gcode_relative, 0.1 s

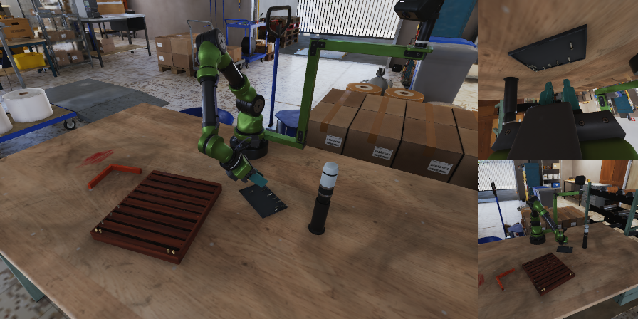R 270 186 84, -54 45 -71, -64 -77 -1, 22. Camera 871 459 586, -72 -42 -54, -51 86 1

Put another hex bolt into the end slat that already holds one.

G91 G1 X-4.1 Y11.4 Z-9.7 A1.6 B2.6 C2.0 S21.9
